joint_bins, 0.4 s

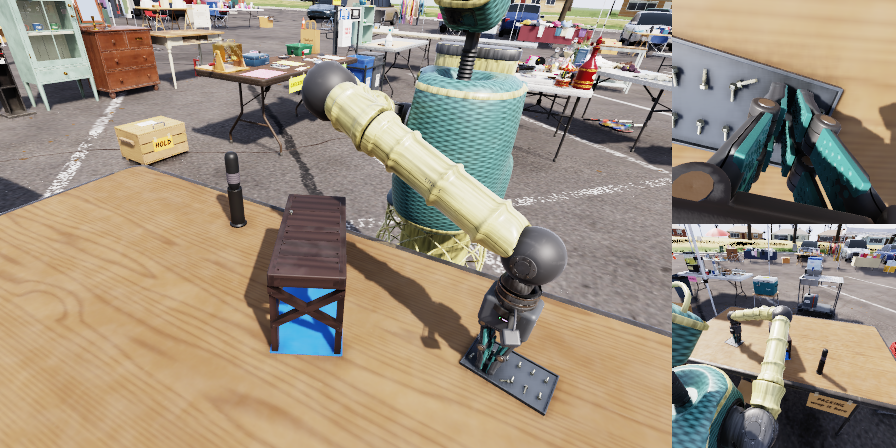R joints 112 0 65 82 -62 -70 -93, 718 244 24, -2 0 -100, -24 -97 0, 8. Torso joints 435. Base. Camera 1244 162 564, -77 -36 -53, -45 89 5

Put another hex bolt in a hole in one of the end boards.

143 112 124 132 106 138 142 27 127 128 128 128
